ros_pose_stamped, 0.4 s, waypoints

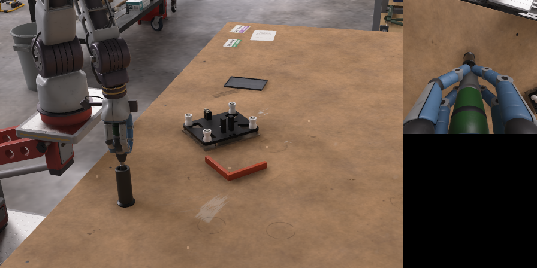R 619 -278 170, 1 0 -100, -23 97 0, 0, tips 21 -6 144, 18 11 145, -18 5 144, -18 -6 145. Base. Camera 1272 -1524 928, -29 84 -46, 95 31 -4
pose: {position: {x: 0.6194, y: -0.2778, z: 0.1698}, orientation: {x: -0.114, y: 0.993, z: 0.002, w: 0.003}}
gripper: {position: 0.0005}
thumb: {thumb_x: 0.0213, thumb_y: -0.0059, thumb_z: 0.1442}
index: {index_x: 0.0184, index_y: 0.0106, index_z: 0.1454}
middle: {middle_x: -0.0184, middle_y: 0.0054, middle_z: 0.1444}
ring: {ring_x: -0.0184, ring_y: -0.0058, ring_z: 0.1454}
base: {forward: 0.0000, left: 0.0000, turn_left: 0.000}

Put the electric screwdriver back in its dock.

pose: {position: {x: 0.6194, y: -0.2778, z: 0.1558}, orientation: {x: -0.114, y: 0.994, z: 0.001, w: 0.004}}
gripper: {position: 0.0000}
thumb: {thumb_x: 0.0180, thumb_y: 0.0143, thumb_z: 0.1315}
index: {index_x: 0.0184, index_y: -0.0230, index_z: 0.1237}
middle: {middle_x: -0.0184, middle_y: -0.0225, middle_z: 0.1248}
ring: {ring_x: -0.0184, ring_y: 0.0261, ring_z: 0.1233}
base: {forward: 0.0000, left: -0.0003, turn_left: 0.000}
